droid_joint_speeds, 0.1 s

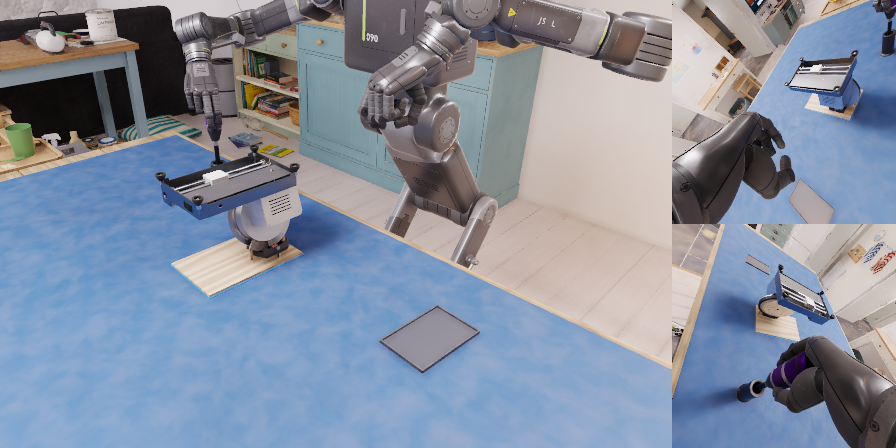R joints 22 67 -22 117 89 -67 -28, 376 -272 198, -1 1 -100, 50 86 1, 28, tips 13 28 124, 24 71 125, 6 70 125, -10 43 56, -22 41 51. L joints 69 80 -55 121 90 -67 6, 400 296 323, 0 0 -100, -82 57 0, 3, tips 18 -33 106, 18 -60 108, 7 -43 74, -10 -40 66, -22 -39 59. Torso joints 343. Base. Camera 1058 834 621, -62 -62 -49, -71 70 0

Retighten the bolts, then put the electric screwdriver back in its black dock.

[-0.18, -0.10, -0.10, -0.13, -0.16, 0.19, -0.16, 0.87, 0.000, 0.000, 0.000, 0.000, 0.000, 0.000, 0.000, 0.000, 0.000, 0.000, 0.000, 0.000, 0.000, 0.000, 0.000, 0.00, 0.00, 0.00, 0.00, 0.00, 0.00, 0.00, 0.96, 0.000, 0.000, 0.000, 0.000, 0.000, 0.000, 0.000, 0.000, 0.000, 0.000, 0.000, 0.000, 0.000, 0.000, 0.000, 0.000, 0.000, 0.000, 0.00]
